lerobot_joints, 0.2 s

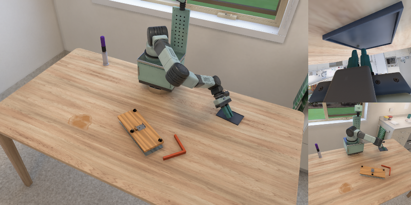R joints -37 93 57 112 20 -74 114, 111 517 32, 36 68 -64, -88 47 0, 10. Camera 1369 608 1160, -68 -32 -66, -44 90 1
{"j1.pos": -37.4, "j2.pos": 93.3, "j3.pos": 57.4, "j4.pos": 112.4, "j5.pos": 20.0, "j6.pos": -74.2, "j7.pos": 114.4, "grip.pos": 11}

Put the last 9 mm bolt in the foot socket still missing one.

{"j1.pos": -37.6, "j2.pos": 94.1, "j3.pos": 56.8, "j4.pos": 111.5, "j5.pos": 19.2, "j6.pos": -73.9, "j7.pos": 114.7, "grip.pos": 11}
